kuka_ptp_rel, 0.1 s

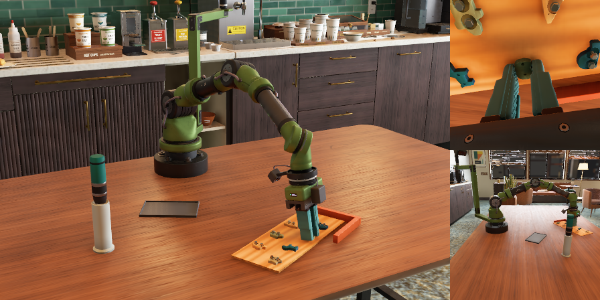R joints 33 61 -17 55 4 67 -50, 475 -383 22, 17 -5 -98, 32 95 1, 18. Camera 664 -1599 605, -29 91 -30, 95 31 0

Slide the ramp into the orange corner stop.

PTP_REL {A1 0.05, A2 0.74, A3 -0.08, A4 -1.47, A5 -0.27, A6 0.84, A7 0.09}
GRIP(0.2)
